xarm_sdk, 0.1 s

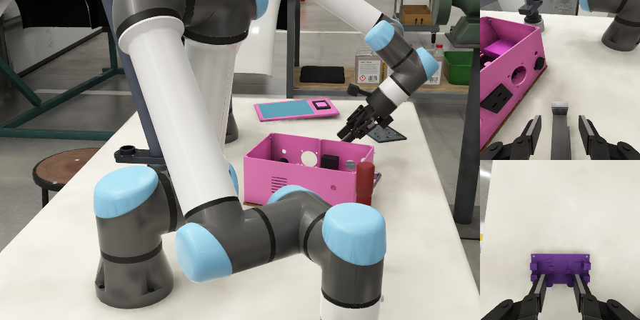R 458 -728 40, 0 0 -100, -26 97 0, 38. L 464 208 97, -70 -11 -71, -15 99 0, 53. Camera 427 -1422 690, -14 91 -38, 99 15 -2
right.set_servo_cartesian([457.9, -728.1, 39.7, 179.8, 0.0, -164.8])
right.set_gripper_position(376)
left.set_servo_cartesian([463.5, 208.5, 96.5, 179.9, -44.8, -171.1])
left.set_gripper_position(524)

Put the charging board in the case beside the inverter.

right.set_servo_cartesian([460.3, -719.6, 70.2, 179.8, 0.0, -165.3])
right.set_gripper_position(255)
left.set_servo_cartesian([463.5, 208.4, 96.6, 179.9, -44.8, -171.1])
